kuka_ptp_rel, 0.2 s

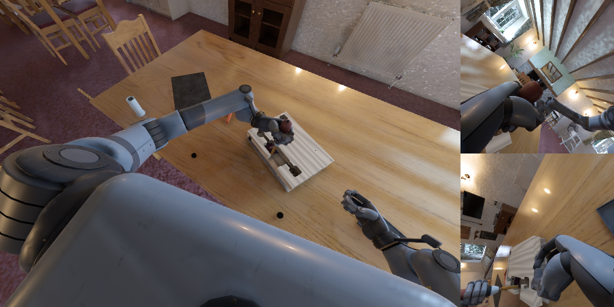R joints -49 52 11 124 131 -29 27, 360 -286 121, 35 94 1, 77 -29 -56, 0, tips 18 39 107, 24 50 109, 6 43 72, -13 41 64. L joints 36 32 -43 84 141 -74 -1, 412 -53 217, -88 -47 5, -47 88 -4, 0, tips 38 -59 105, 24 -37 70, 6 -36 69, -12 -33 63. Torso joints 672. Base. Head 21 62. Camera 110 23 648, 44 17 -88, 36 -93 0

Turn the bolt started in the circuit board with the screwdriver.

L: PTP_REL {A1 -4.11, A2 2.61, A3 1.03, A4 6.61, A5 -1.36, A6 9.74, A7 0.50}
